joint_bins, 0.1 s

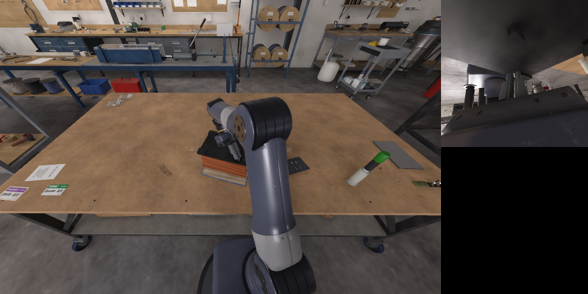R joints -19 42 67 -14 107 155, 454 79 204, -48 -40 -78, 68 -74 -4, 6. Torso joints 430. Base. Head 0 45. Camera 22 154 698, 70 0 -71, 0 -100 0

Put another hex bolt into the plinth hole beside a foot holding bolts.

128 128 128 128 127 128 0 128 128 128 128 128 128
